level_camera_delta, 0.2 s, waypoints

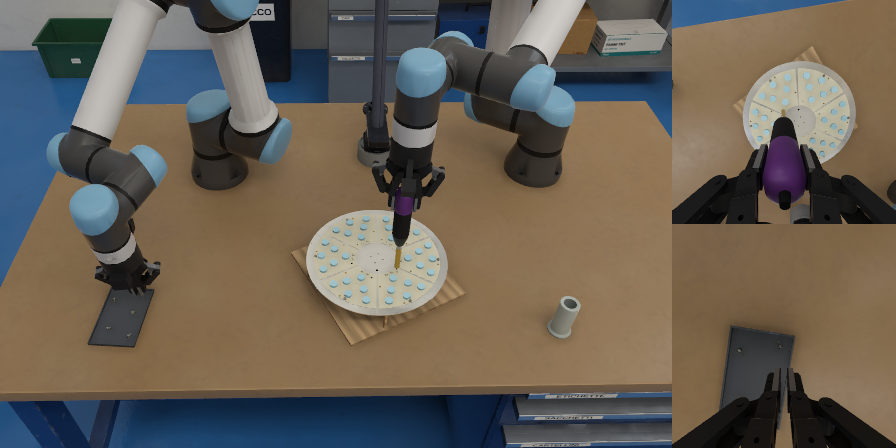R -406 960 786, -2 98 20, 99 -1 10, 6. L 135 770 845, -1 100 0, -99 -1 12, 35. Camera 1034, 0 70 71, 100 0 0

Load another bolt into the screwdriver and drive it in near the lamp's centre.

R459514502486483499502 L500499500500500500490
